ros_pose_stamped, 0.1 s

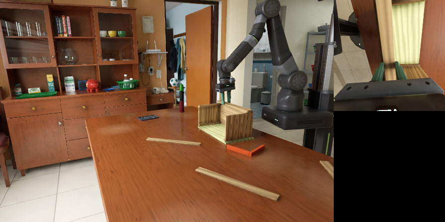R 434 -70 936, -10 -3 -99, 96 25 -10, 31. Base. Camera 917 1234 1210, -8 -97 -23, -100 9 -3
pose: {position: {x: 0.4338, y: -0.0704, z: 0.9357}, orientation: {x: -0.611, y: -0.790, z: 0.042, w: 0.030}}
gripper: {position: 0.0306}
base: {forward: 0.0000, left: 0.0000, turn_left: 0.000}

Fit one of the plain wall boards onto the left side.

pose: {position: {x: 0.4325, y: -0.0710, z: 0.9322}, orientation: {x: -0.611, y: -0.790, z: 0.042, w: 0.030}}
gripper: {position: 0.0199}
